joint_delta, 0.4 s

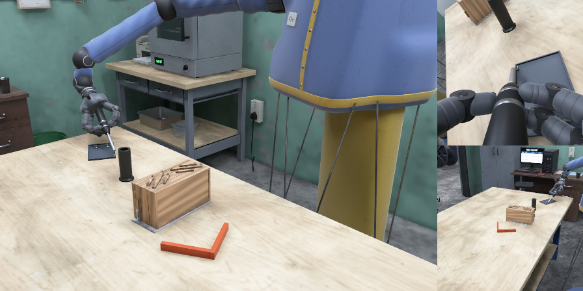R joints 79 63 -106 78 -54 59 135, 704 -434 71, -15 85 -51, 87 -14 -48, 16, tips 0 -24 159, 15 18 158, -15 11 160. Torso joints 717. Base. Camera 939 1100 593, -39 -85 -37, -91 41 0

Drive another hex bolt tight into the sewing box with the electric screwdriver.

R472487515462485550543484t500512495i500484489m500497499
